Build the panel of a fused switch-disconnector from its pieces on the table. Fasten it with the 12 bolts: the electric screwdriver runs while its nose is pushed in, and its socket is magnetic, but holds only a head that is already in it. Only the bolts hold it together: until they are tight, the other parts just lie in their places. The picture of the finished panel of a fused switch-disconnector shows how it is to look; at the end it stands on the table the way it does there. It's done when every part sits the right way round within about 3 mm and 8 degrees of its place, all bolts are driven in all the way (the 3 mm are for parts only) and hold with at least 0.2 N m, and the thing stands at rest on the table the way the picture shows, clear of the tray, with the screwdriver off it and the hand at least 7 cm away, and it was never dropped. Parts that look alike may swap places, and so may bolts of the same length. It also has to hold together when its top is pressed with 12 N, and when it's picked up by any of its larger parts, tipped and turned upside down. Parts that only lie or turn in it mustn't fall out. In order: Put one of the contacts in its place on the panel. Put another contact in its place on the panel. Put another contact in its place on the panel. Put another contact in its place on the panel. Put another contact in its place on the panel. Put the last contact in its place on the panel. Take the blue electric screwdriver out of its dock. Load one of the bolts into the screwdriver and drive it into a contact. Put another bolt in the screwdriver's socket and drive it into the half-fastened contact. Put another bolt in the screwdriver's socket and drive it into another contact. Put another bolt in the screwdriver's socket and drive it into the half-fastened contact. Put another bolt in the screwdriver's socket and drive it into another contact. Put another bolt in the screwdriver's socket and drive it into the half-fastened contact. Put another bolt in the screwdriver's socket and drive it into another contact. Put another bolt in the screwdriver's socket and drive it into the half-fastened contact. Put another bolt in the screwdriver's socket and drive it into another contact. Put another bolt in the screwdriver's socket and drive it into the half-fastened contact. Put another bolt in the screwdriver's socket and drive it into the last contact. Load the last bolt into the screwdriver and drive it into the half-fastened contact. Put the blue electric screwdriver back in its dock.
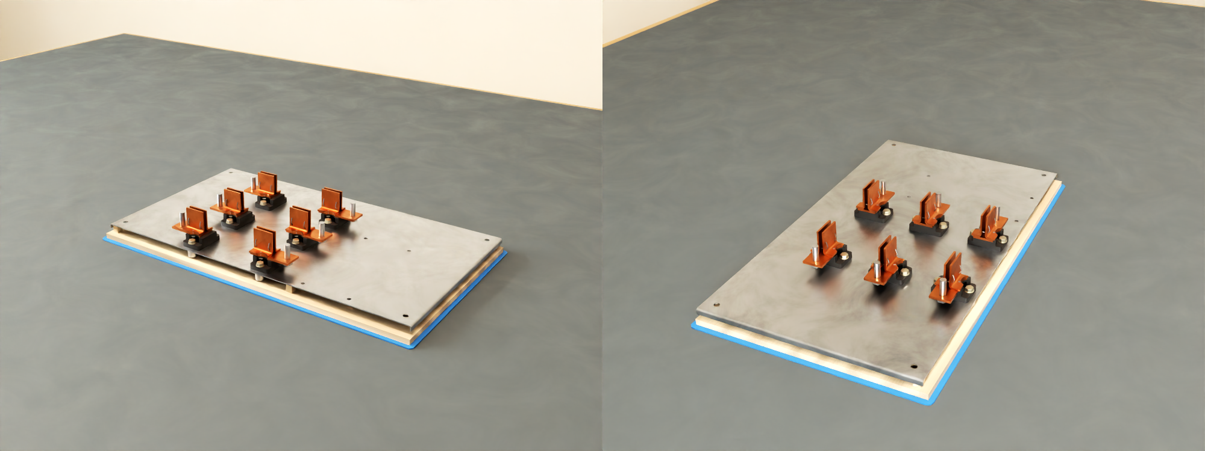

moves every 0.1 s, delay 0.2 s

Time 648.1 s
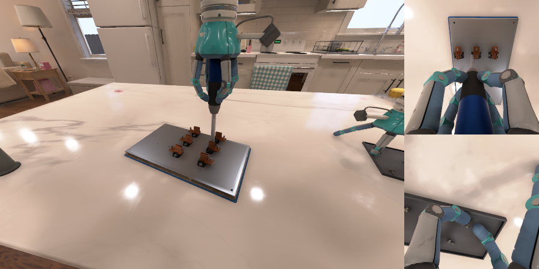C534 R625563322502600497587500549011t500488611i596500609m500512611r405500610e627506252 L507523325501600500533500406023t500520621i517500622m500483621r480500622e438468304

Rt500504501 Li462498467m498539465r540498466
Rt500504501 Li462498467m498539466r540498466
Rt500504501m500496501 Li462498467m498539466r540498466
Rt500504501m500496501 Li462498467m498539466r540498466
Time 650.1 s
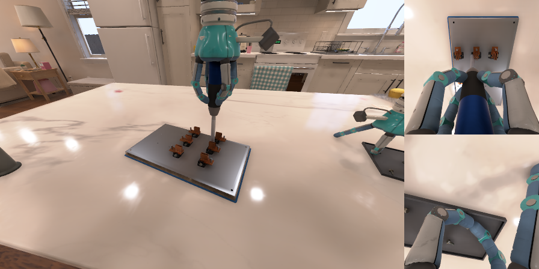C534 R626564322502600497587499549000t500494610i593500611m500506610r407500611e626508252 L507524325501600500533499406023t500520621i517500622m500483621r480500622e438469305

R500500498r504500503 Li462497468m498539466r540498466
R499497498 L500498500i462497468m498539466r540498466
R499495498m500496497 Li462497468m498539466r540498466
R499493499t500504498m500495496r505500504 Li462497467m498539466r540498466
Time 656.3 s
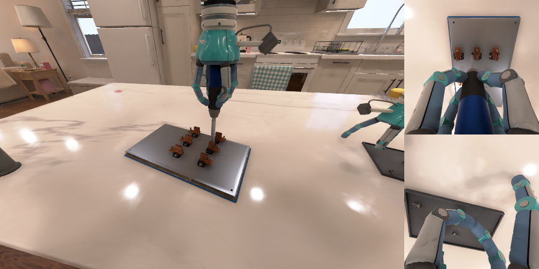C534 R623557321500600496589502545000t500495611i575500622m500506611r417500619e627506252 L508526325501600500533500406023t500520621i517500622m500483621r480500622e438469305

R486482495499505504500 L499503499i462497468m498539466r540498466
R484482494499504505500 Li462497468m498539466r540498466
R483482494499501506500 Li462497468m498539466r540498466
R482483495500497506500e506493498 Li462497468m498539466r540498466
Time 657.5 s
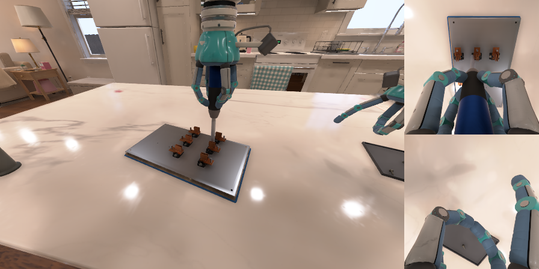C534 R604543316475597495556518581000t500495611i575500622m500506611r417500619e630504249 L507526325501600500533500406023t500520621i517500622m500483621r480500622e438470305

R488498496511464508500 Li462497468m498539466r540498466
R488498496512464508500 Li462497468m498539466r540498466
R487498496513464509500 Li462497468m498539466r540498465
R488498496514465509500 Li462497468m498539466r540498465
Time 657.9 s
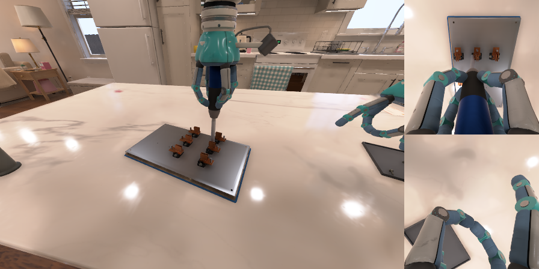C534 R599543314466594495505507600000t500495611i575500622m500506611r417500619e630505248 L507526325501600500533500406023t500520621i517500622m500483621r480500622e438470305

R488498496514466509500 Li462497468m498539466r540498466
R488498496515466509500 Li462497468m498539466r540498466
R488498496516466509500 Li462497468m498539466r540498466
R488498496517467509500 Li462497468m498539466r540498465
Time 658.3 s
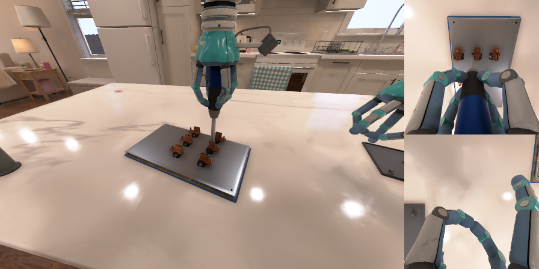C534 R593543313455589494451481585000t500495611i575500622m500506611r417500619e630507247 L508526325501600500533500406023t500520621i517500622m500483621r480500622e438470305

R488498496518467509500 Li462497468m498539466r540498465
R488498496519467509500 Li462497468m498539466r540498465
R488498496520468510500 Li462497468m498539466r540498466
R488498496521469510500 Li462497468m498539466r540498466
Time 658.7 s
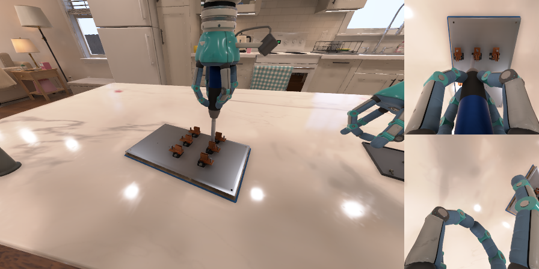C534 R587542312446584494423454544000t500495611i575500622m500506611r417500619e629509245 L508526325501600500533500406023t500520621i517500622m500483621r480500622e438470305

R488498496521469509500 Li462497468m498539466r540498465
R488498496522470509500 Li462497468m498539466r540498465
R488498496523470510500 Li462497468m498539466r540498465
R488498496524471510500 Li462497468m498539466r540498465
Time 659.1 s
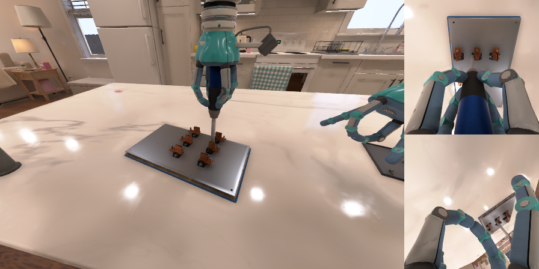C534 R582542311439579493421439496000t500495611i575500622m500506611r417500619e628512244 L507526325501600500533500406023t500520621i517500622m500483621r480500622e438470305

R488498496524472509500 Li462497468m498539466r540498465
R488498496525473509500 Li462497468m498539466r540498465
R487498496526473510500 Li462497468m498539466r540498465
R488498496526474510500 Li462497468m498539466r540498465
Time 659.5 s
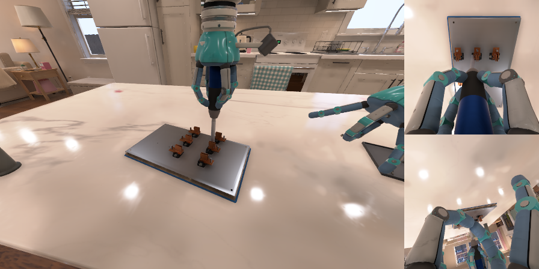C534 R577542309431572493443440444000t500495611i575500622m500506611r417500619e626516242 L508526325501600500533500406023t500520621i517500622m500483621r480500622e438470305

R487498496526475510500 Li462497468m498539466r540498465
R486498496525476509500 Li462497468m498539466r540498465
R485497495524479508500 Li462497468m498539466r540498465
R484496495522482508500 Li462497468m498539466r540498465
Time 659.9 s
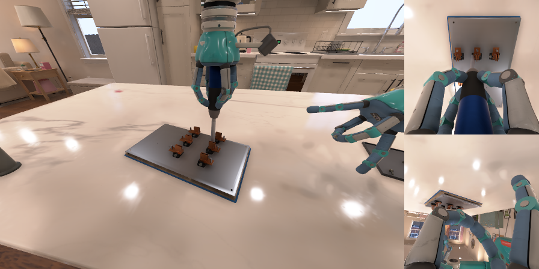C534 R571541308424565492478463410000t500495611i575500622m500506611r417500619e623520241 L508526325501600500533500406023t500520621i517500622m500483621r480500622e438470305

R482496494519484507500 Li462497468m498539466r540498465
R481496494515487506500 Li462497468m498539466r540498465
R480495494512490504500 Li462497468m498539466r540498465
R480494494509493503500 Li462497468m498539466r540498465
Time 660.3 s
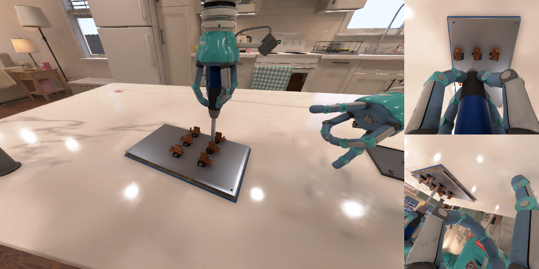C534 R563540305420559491504490401000t500495611i575500622m500506611r417500619e619524240 L507526325501600500533500406023t500520621i517500622m500483621r480500622e438470305

R482494495506496502500 Li462497468m498539466r540498465
R484495495503498502500 Li462497468m498539466r540498465
R487495496501499501500 Li462497468m498539466r540498465
R490495496 Li462497468m498539466r540498465
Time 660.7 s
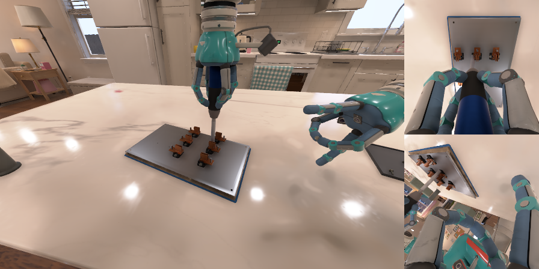C534 R554538303418557491511500401000t500495611i575500622m500506611r417500619e617527240 L508526325501600500533500406023t500520621i517500622m500483621r480500622e438470305

R493496497 Li462497468m498539466r540498465
R496497498500500500500 Li462497468m498539466r540498465
Li462497468m498539466r540498465
R499498500t500504497 Li462497468m498539466r540498465
